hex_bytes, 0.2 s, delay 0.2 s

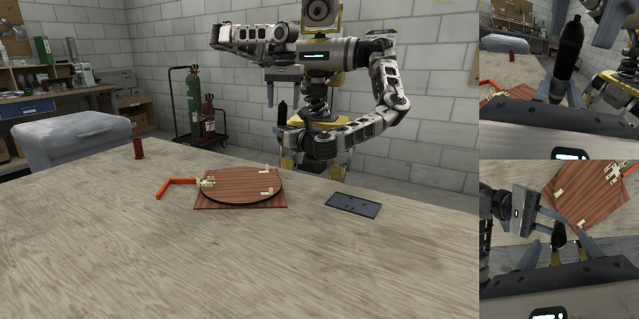R 131 180 907, -2 100 -3, -87 0 49, 73. L 126 262 909, -45 0 89, 89 3 45, 30. Base. Camera 481, -1 37 93, 100 4 0

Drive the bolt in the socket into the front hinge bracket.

8088068A4800800800574800800800800800800CFB800800800
